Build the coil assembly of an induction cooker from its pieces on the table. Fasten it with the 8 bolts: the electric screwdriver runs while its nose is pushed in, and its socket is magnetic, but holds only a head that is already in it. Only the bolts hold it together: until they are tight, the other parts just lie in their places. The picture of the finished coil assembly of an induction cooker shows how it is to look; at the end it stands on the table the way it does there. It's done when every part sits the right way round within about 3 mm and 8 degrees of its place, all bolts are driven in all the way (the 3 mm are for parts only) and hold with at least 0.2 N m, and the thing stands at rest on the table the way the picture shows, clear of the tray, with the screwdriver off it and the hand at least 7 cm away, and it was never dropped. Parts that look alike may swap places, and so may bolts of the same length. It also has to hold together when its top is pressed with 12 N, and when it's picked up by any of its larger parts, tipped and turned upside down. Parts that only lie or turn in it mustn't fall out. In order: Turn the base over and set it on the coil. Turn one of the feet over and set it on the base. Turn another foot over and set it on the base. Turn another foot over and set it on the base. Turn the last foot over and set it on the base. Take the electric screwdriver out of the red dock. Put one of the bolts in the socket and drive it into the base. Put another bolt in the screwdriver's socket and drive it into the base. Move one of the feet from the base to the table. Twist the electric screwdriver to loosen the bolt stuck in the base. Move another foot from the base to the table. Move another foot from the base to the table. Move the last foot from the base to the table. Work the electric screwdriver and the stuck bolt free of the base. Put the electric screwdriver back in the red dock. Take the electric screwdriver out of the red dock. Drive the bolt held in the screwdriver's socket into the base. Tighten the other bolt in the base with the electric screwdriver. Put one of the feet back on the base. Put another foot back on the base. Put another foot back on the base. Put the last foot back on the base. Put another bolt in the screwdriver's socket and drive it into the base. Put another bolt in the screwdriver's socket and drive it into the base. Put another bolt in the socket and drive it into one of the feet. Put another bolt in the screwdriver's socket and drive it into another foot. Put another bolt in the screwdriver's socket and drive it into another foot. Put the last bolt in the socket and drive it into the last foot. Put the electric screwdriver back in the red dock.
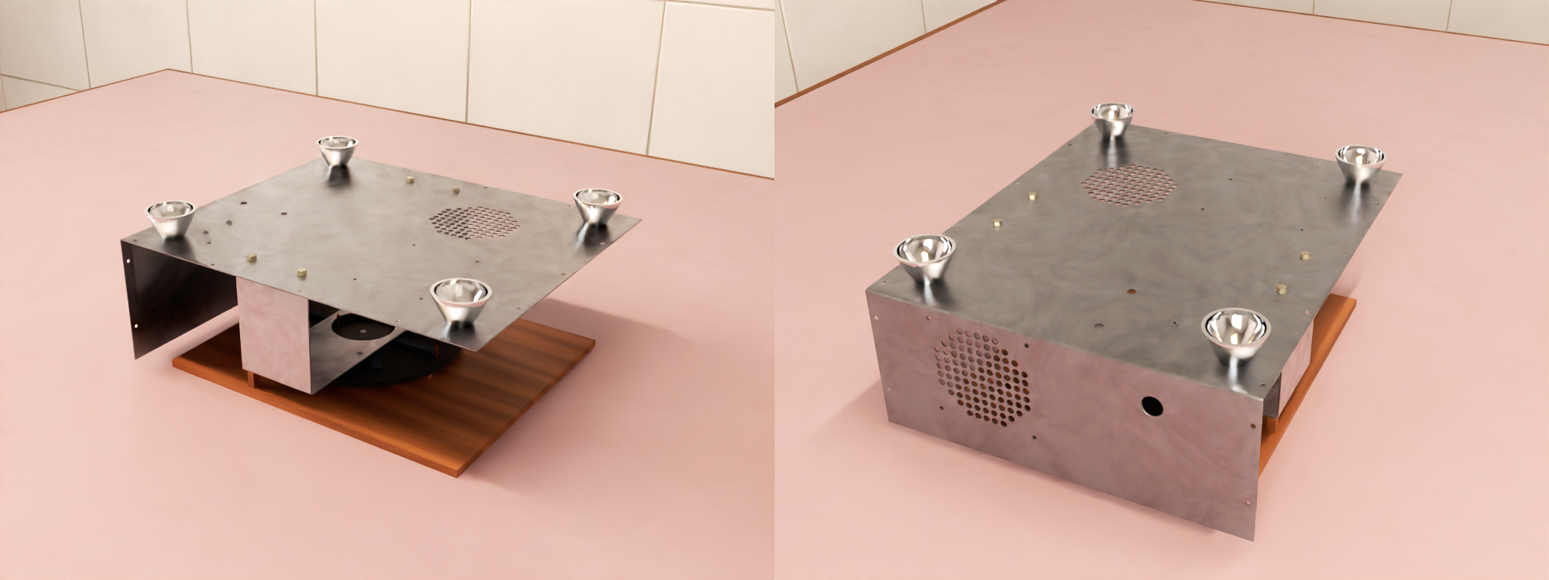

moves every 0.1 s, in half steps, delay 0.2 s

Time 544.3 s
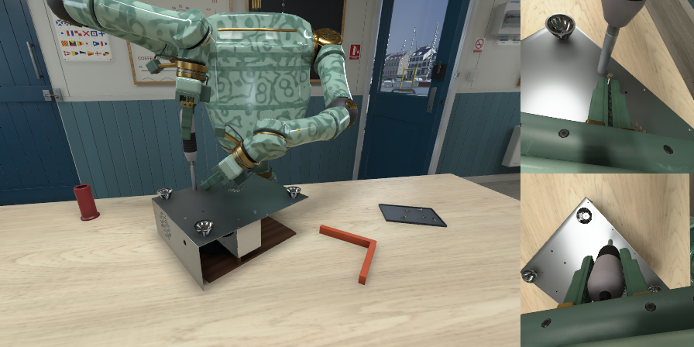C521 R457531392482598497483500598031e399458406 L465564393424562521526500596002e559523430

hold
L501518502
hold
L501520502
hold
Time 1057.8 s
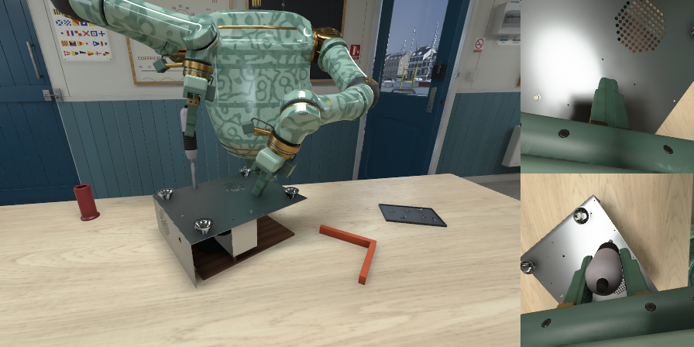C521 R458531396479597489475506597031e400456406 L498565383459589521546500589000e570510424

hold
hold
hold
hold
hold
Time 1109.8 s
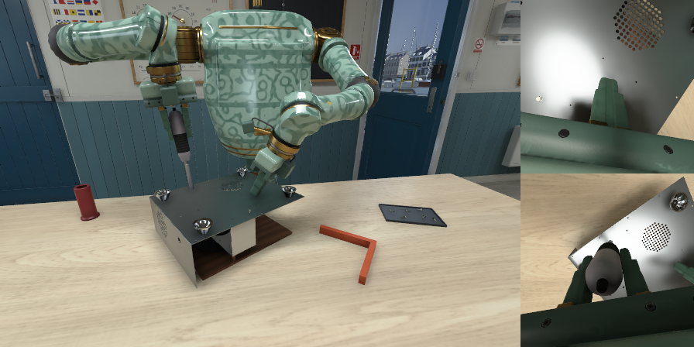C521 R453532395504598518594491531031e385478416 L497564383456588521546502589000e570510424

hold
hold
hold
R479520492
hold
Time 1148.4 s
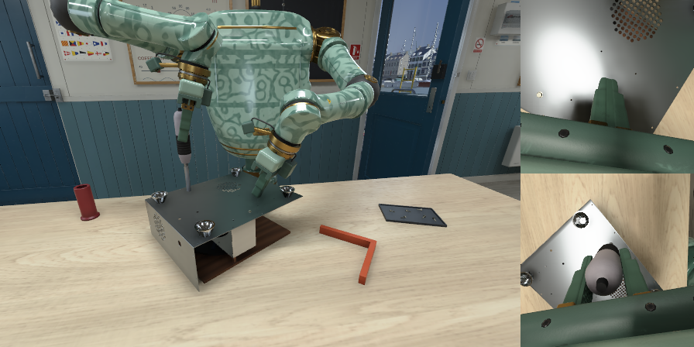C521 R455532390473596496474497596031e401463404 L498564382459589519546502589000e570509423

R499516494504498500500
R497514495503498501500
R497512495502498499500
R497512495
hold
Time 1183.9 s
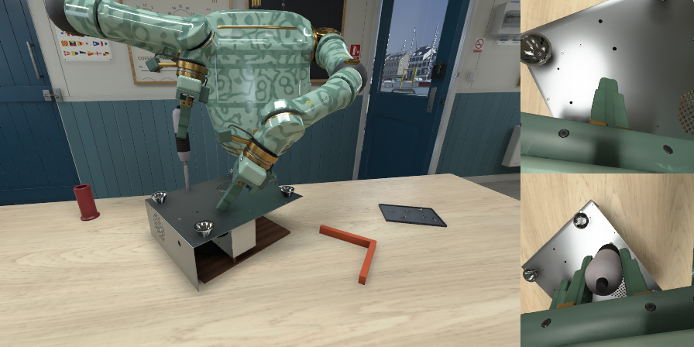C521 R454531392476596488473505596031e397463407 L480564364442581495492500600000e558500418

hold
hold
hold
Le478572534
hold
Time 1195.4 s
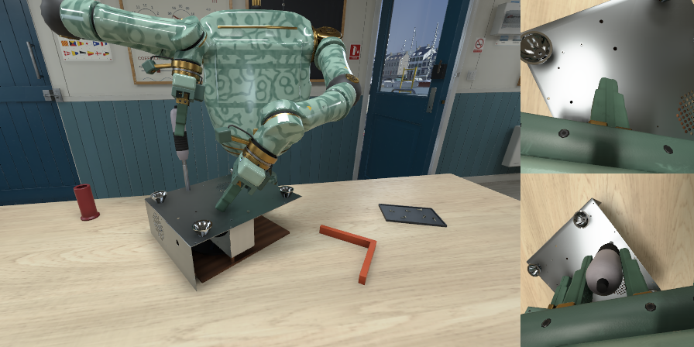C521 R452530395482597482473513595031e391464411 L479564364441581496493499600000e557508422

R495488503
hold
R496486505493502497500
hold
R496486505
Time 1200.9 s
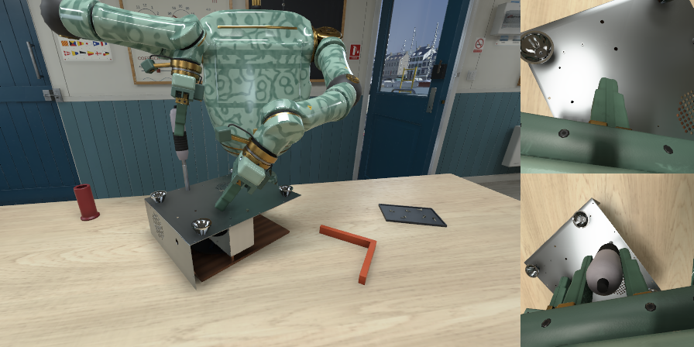C521 R452530395482597484473510596031e391464411 L479564364441580497493499600000e557508422

hold
hold
hold
hold
hold
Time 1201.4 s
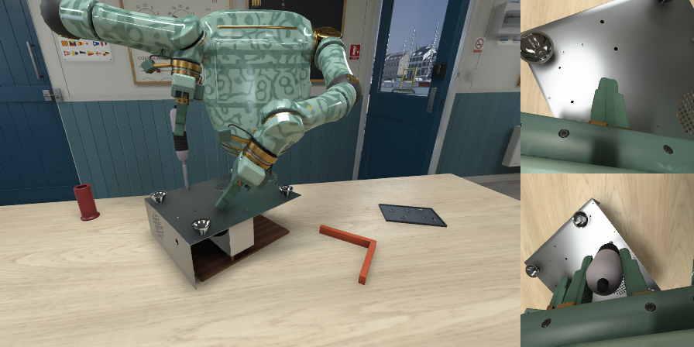C521 R452530395482597484473510596031e391464411 L479564364441580496493499600000e557508422

hold
hold
hold
hold
hold
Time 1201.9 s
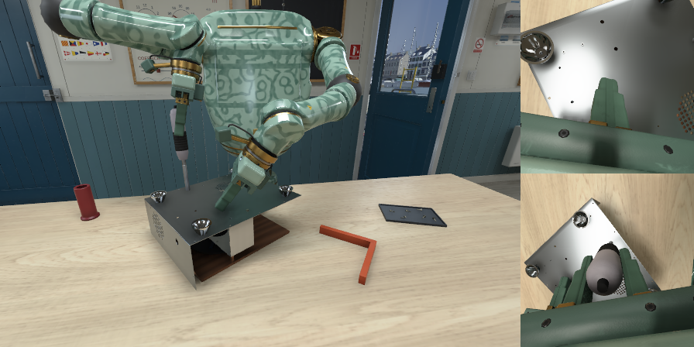C521 R452530395482597484473510596031e391464411 L479564364441580497493499600000e557508422

hold
hold
hold
hold
hold
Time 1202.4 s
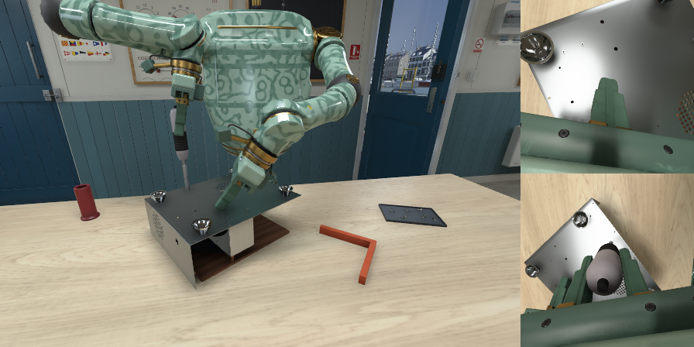C521 R452530395482597484473510596031e391464411 L479564364440580497493499600000e557508422

hold
hold
hold
hold
hold
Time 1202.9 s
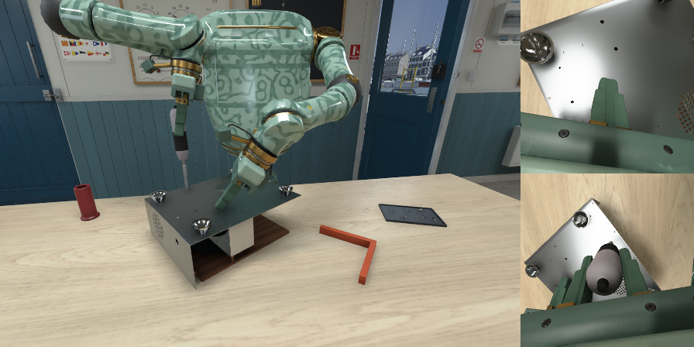C521 R452530395482597484473510596031e391464411 L479564364441580497493499600000e557508422

hold
hold
hold
hold
hold
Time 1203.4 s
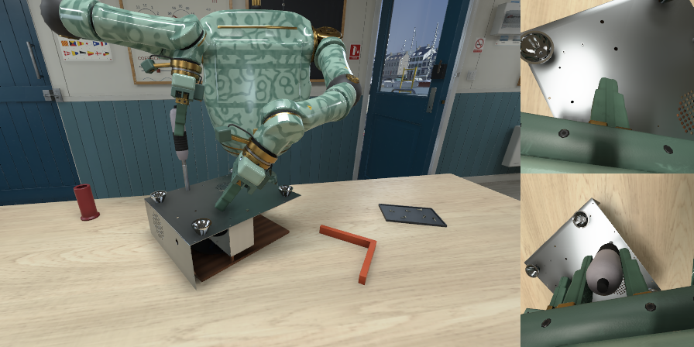C521 R452530395482597484473510596031e391464411 L479564364441580497493499600000e557508422

hold
hold
hold
hold
hold
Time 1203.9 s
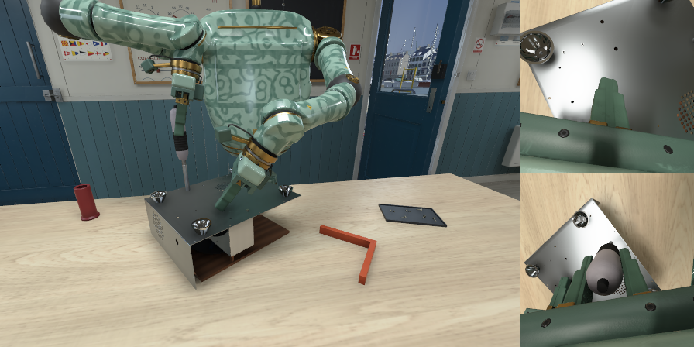C521 R452530395482597484473510596031e391464411 L479564364441580497493499600000e557508422

hold
hold
hold
hold
hold
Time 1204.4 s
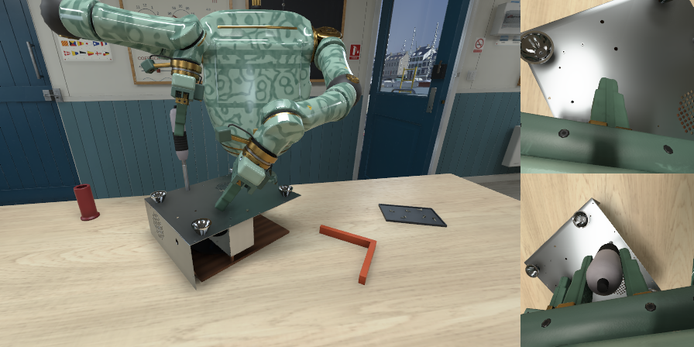C521 R452530395482597484473510596031e391464411 L479564364441580497493499600000e557508422

hold
hold
hold
hold
hold
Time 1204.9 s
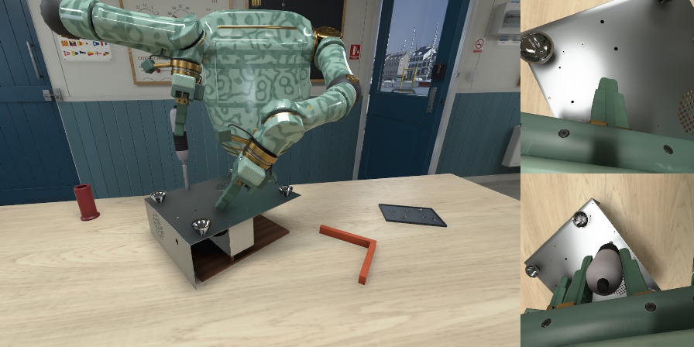C521 R452530395482597484473510596031e391464411 L479564364441580497493499600000e557508422

hold
hold
hold
hold
hold
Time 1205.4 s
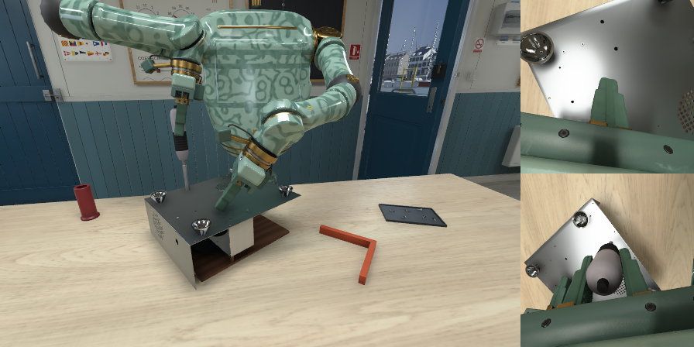C521 R452530395482597484473510596031e391464411 L479564364441580497493499600000e557508422

hold
hold
hold
hold
hold
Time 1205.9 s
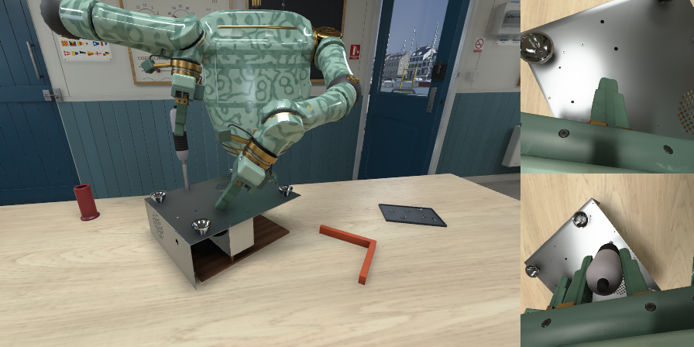C521 R452530395482597484473510596031e391464411 L479564364441580497493499600000e557508422

hold
hold
hold
hold
hold
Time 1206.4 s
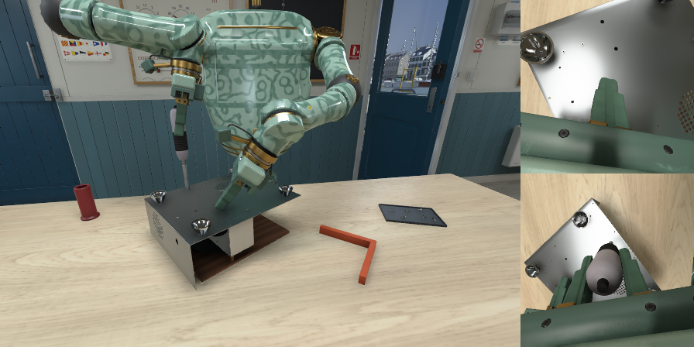C521 R452530395482597484473510596031e391464411 L479564364441580497493499600000e557508422

hold
hold
hold
hold
hold
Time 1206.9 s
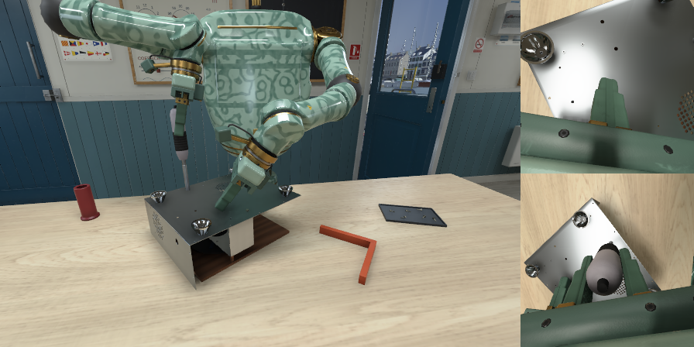C521 R452530395482597484473510596031e391464411 L479564364441580497493499600000e557508422

hold
hold
hold
hold
hold
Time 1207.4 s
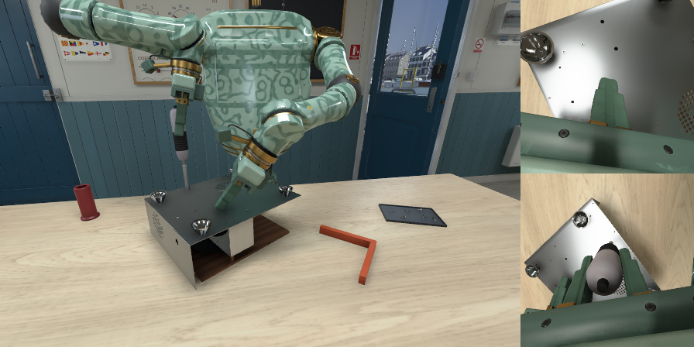C521 R452530395482597484473510596031e391464411 L479564364441580497493499600000e557508422

hold
hold
hold
hold
hold
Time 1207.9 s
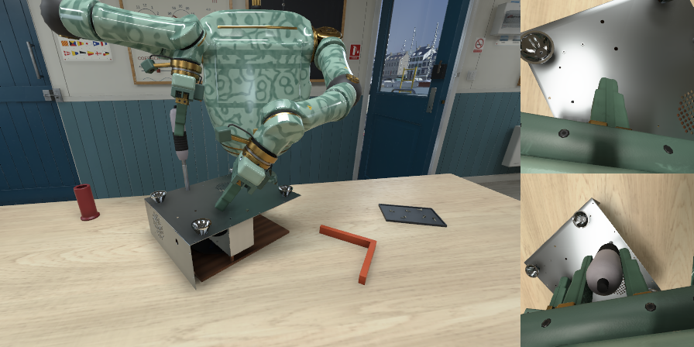C521 R452530395482597484473510596031e391464411 L479564364441580497493499600000e557508422

hold
hold
hold
hold
hold
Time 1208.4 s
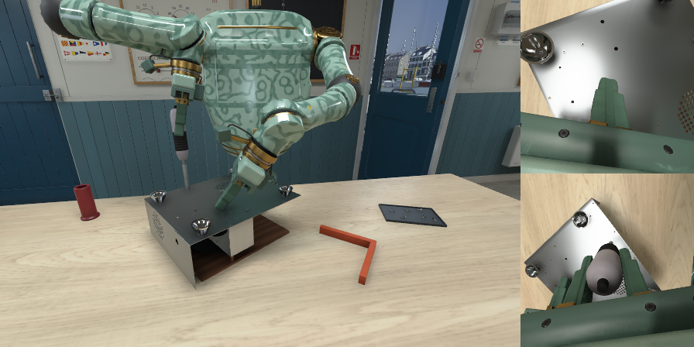C521 R452530395482597484473510596031e391464411 L479564364441580497493499600000e557508422

hold
hold
hold
hold
hold
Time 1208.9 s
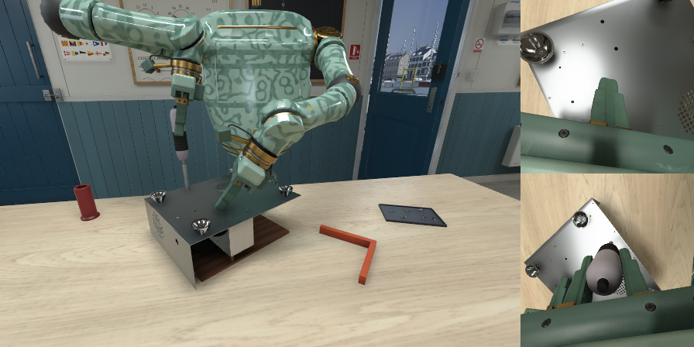C521 R452530395482597484473510596031e391464411 L479564364441580497493499600000e557508422

hold
hold
hold
hold
hold
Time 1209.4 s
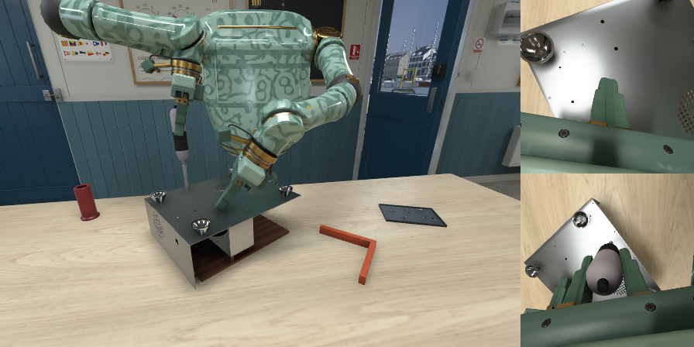C521 R452530395482597484473510596031e391464411 L479564364441580497493499600000e557508422

hold
hold
hold
hold
hold
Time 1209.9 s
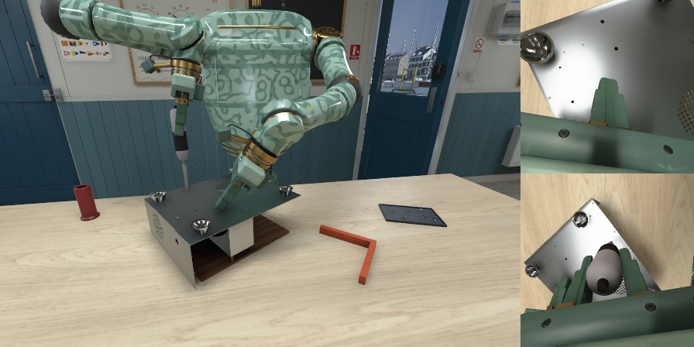C521 R452530395482597484473510596031e391464411 L479564364441580497493499600000e557508422

hold
hold
hold
hold
hold
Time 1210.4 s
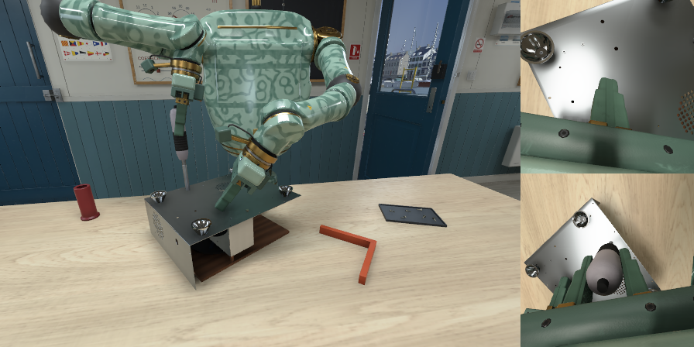C521 R452530395482597484473510596031e391464411 L479564364441580497493499600000e557508422

hold
hold
hold
hold
hold
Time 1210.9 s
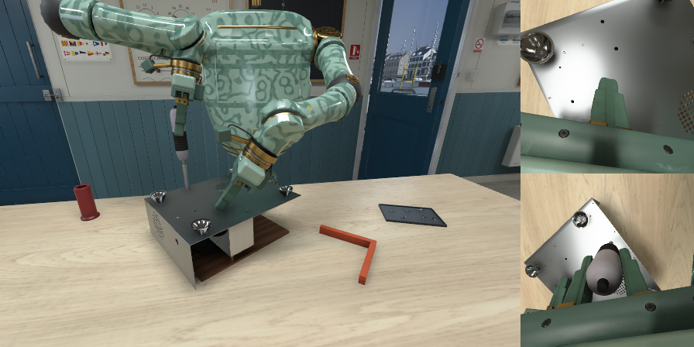C521 R452530395482597485473510596031e391464411 L479564364441580497493499600000e557508422

hold
hold
hold
hold
hold
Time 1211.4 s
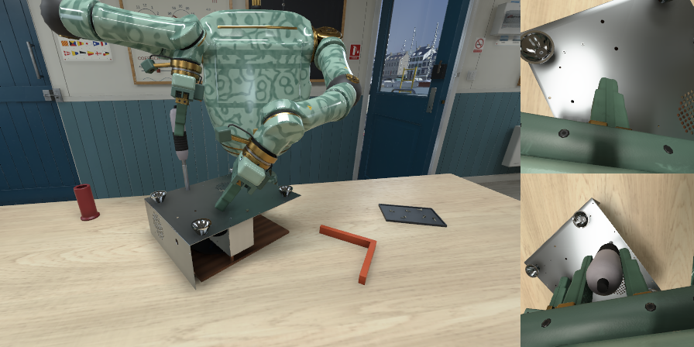C521 R452530395482597484473510596031e391464411 L479564364441580497493499600000e557508422

hold
hold
hold
hold
hold
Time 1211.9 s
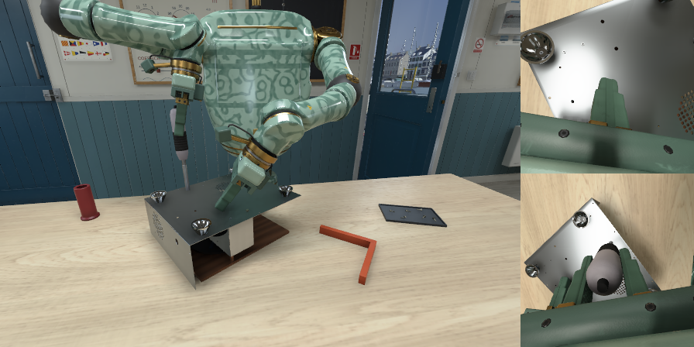C521 R452530395482597485473510596031e391464411 L479564364441580497493499600000e557508422

hold
hold
hold
hold
hold
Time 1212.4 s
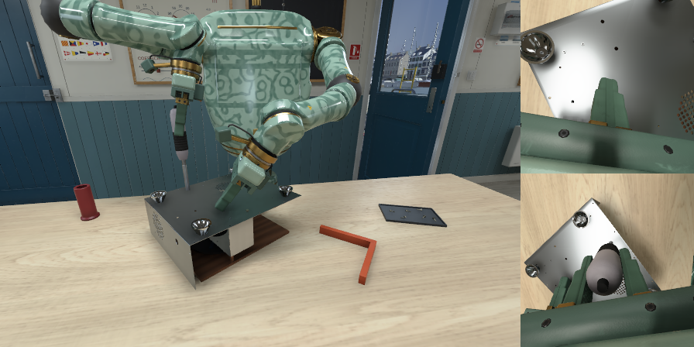C521 R452530395482597484473510596031e391464411 L479564364441580497493499600000e557508422

hold
hold
hold
hold
hold
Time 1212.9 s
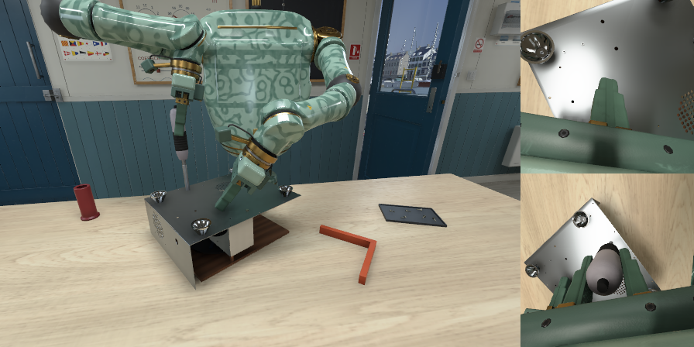C521 R452530395482597485473510596031e391464411 L479564364441580497493499600000e557508422

hold
hold
hold
hold
hold
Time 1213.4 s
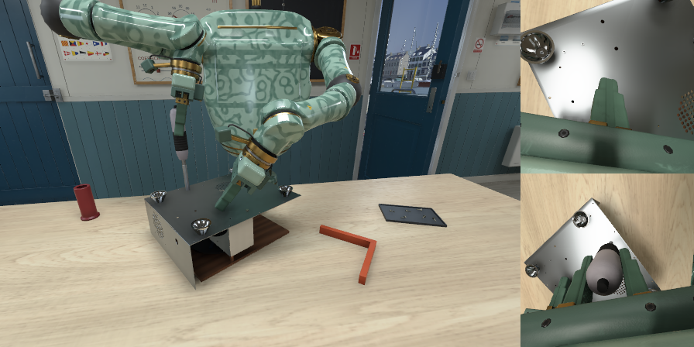C521 R452530395482597485473510596031e391464411 L479564364441580497493499600000e557508422

hold
hold
hold
L501504502
L501506502
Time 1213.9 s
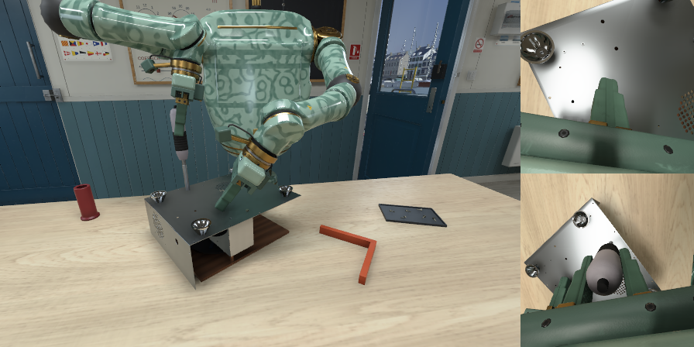C521 R452530395482597485473510596031e391464411 L479564364441580497493499600000e557508422

hold
L501506502
L499508503
hold
hold
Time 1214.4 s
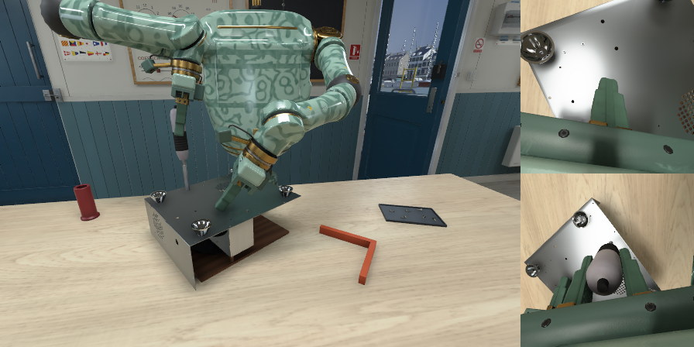C521 R452530395482597485473510596031e391464411 L479564364440580496493499600000e557508422

hold
hold
hold
hold
hold
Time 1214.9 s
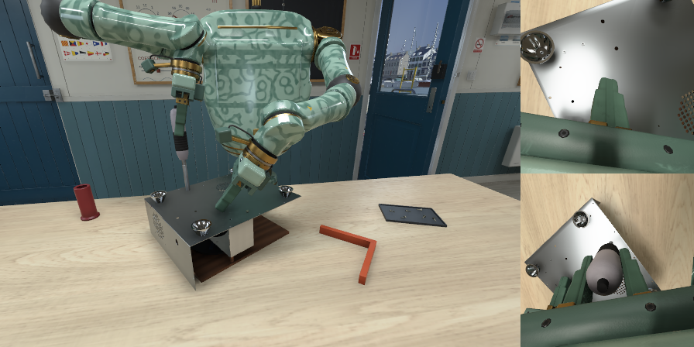C521 R452530395482597485473510596031e391464411 L479564364440580496493499600000e557508422

hold
hold
hold
hold
L499508503
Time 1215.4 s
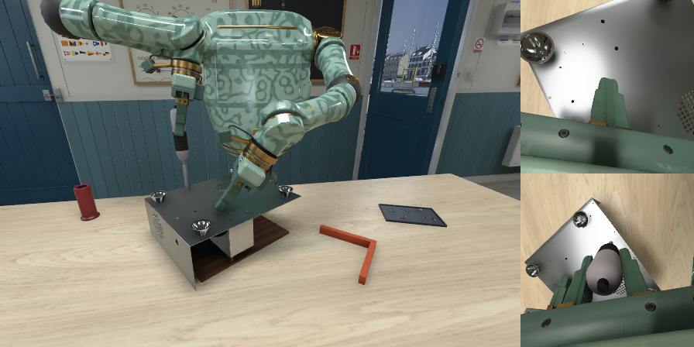C521 R452530395482597484473510596031e391464411 L479564364440580496493499600000e557508422

L499510503
hold
L499512503
L499514503
hold
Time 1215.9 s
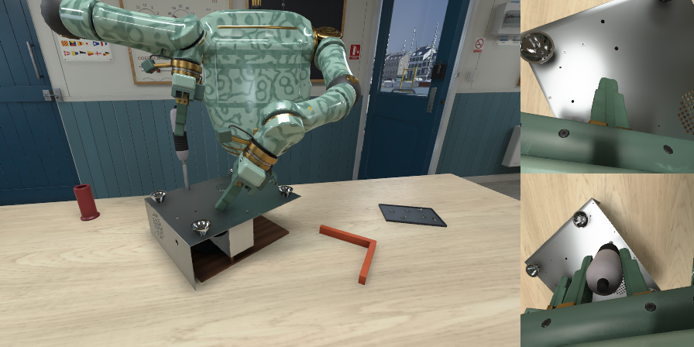C521 R452530395482597484473510596031e391464411 L479564364440580496493499600000e557509422

L499516503
hold
hold
hold
hold
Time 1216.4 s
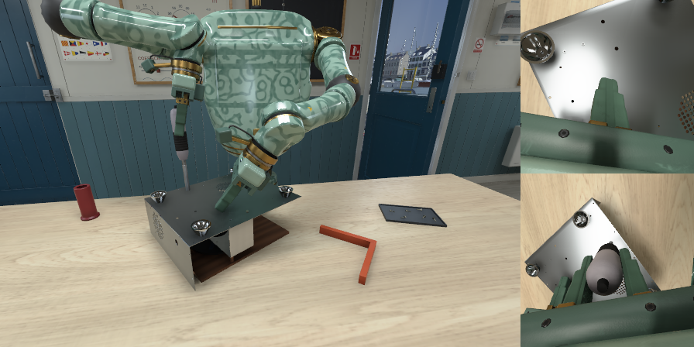C521 R452530395482597484473510596031e391464411 L479564364440580496493499600000e556509422

hold
hold
hold
hold
hold
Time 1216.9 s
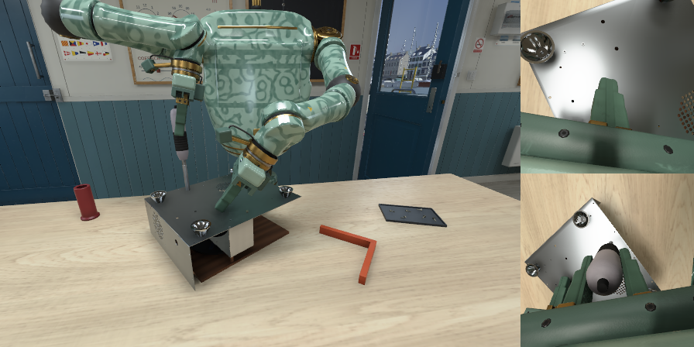C521 R452530395482597484473510596031e391464411 L479564364440580496493499600000e556509422

hold
hold
L501518502
L501520502
L501522502
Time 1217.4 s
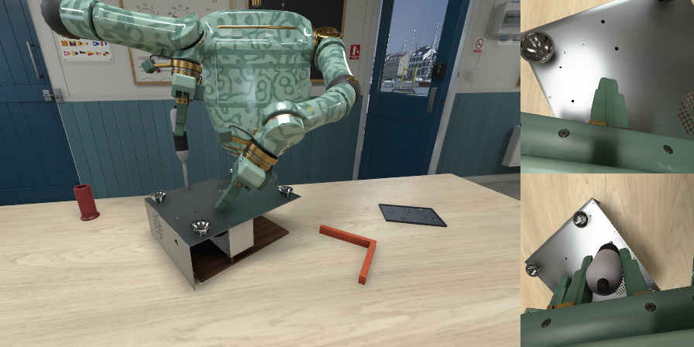C521 R452530395482597484473510596031e391464411 L479564364440580496493499600000e556509422

hold
hold
hold
hold
hold
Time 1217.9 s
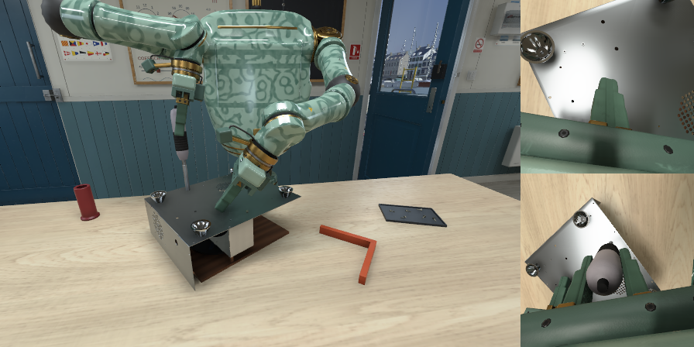C521 R452530395482597484473510596031e391464411 L479564364440580496493499600000e556509422

hold
hold
hold
hold
hold
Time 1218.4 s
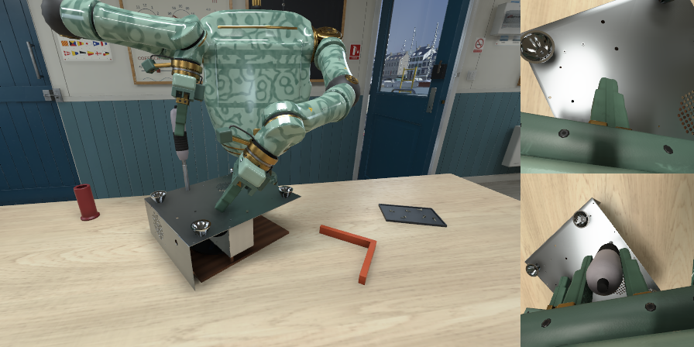C521 R452530395482597484473511596031e391464411 L479564364440580496493499600000e556509422

hold
hold
hold
L502524503
hold
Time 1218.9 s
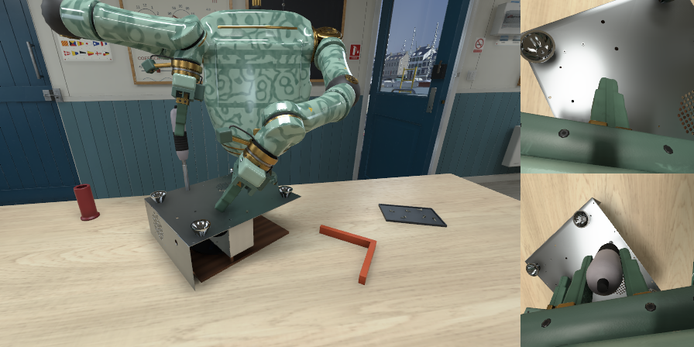C521 R452530395482597484473511596031e391464411 L479564364440580496493499600000e556509422

hold
hold
hold
hold
hold
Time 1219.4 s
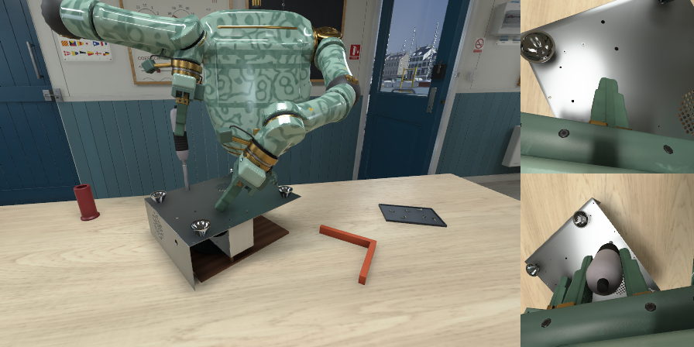C521 R452530395482597484473511596031e391464411 L479564364439579496493499600000e557509422

hold
hold
hold
hold
hold
